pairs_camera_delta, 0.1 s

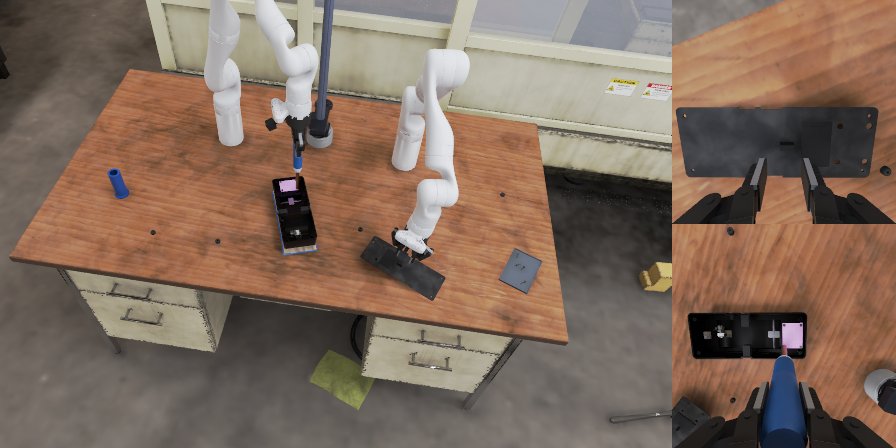R -118 -239 1623, -7 62 78, -20 -77 60, 30. L 215 92 1601, -15 56 82, -84 -50 19, 34. Camera 2151, 5 -61 -79

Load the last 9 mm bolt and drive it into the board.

R: position x=+0 y=+3 z=+3 rotation rx=+0.0 ry=+0.1 rz=-0.1 grip=-10
